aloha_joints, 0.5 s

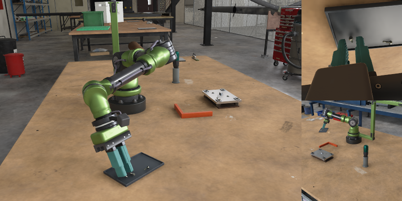R joints 63 75 -74 85 69 96 48, -48 -549 784, 29 -30 -91, 72 70 0, 16. Camera -70 -1216 1199, 14 94 -32, 99 -15 -2
[1.094, 1.309, -1.291, 1.481, 1.203, 1.679, 0.836, 0.17]

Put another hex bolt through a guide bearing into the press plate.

[1.096, 1.314, -1.284, 1.485, 1.212, 1.672, 0.831, 0.13]
